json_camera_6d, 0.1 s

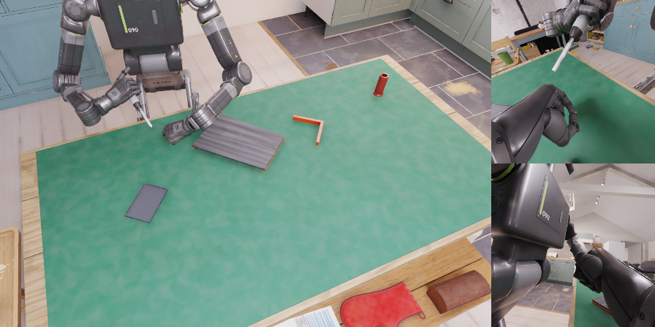R -434 -312 1423, 43 -31 85, 64 -56 -53, 0, tips 56 99 78, 22 38 69, 5 37 69, -11 34 67, -28 42 72. L -280 -109 1433, -14 29 95, 98 -11 18, 0, tips 18 -41 105, 19 -53 107, 6 -45 63, -10 -43 56, -22 -42 51. Base. Camera 1826, 1 -65 -76
{"right": {"position": [-0.434, -0.312, 1.423], "rotation": [-0.641, -0.767, 0.045, 0.635, -0.562, -0.530], "gripper": 0.000, "thumb": [0.056, 0.099, 0.078], "index": [0.022, 0.038, 0.069], "middle": [0.005, 0.037, 0.069], "ring": [-0.011, 0.034, 0.067], "little": [-0.028, 0.042, 0.072]}, "left": {"position": [-0.280, -0.109, 1.433], "rotation": [-0.154, -0.950, 0.271, 0.978, -0.108, 0.178], "gripper": 0.000, "thumb": [0.018, -0.041, 0.105], "index": [0.019, -0.053, 0.107], "middle": [0.006, -0.045, 0.063], "ring": [-0.010, -0.043, 0.056], "little": [-0.022, -0.042, 0.051]}, "base": [0.000, 0.000, 0.000]}

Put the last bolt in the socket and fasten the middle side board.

{"right": {"position": [-0.434, -0.312, 1.422], "rotation": [-0.641, -0.766, 0.050, 0.634, -0.566, -0.527], "gripper": 0.000, "thumb": [0.056, 0.100, 0.078], "index": [0.022, 0.040, 0.065], "middle": [0.005, 0.040, 0.064], "ring": [-0.011, 0.036, 0.062], "little": [-0.028, 0.043, 0.070]}, "left": {"position": [-0.296, -0.103, 1.399], "rotation": [-0.287, -0.946, 0.151, 0.910, -0.220, 0.351], "gripper": 0.000, "thumb": [0.019, -0.054, 0.097], "index": [0.022, -0.042, 0.100], "middle": [0.006, -0.045, 0.063], "ring": [-0.010, -0.043, 0.056], "little": [-0.021, -0.041, 0.051]}, "base": [0.000, 0.000, 0.000]}
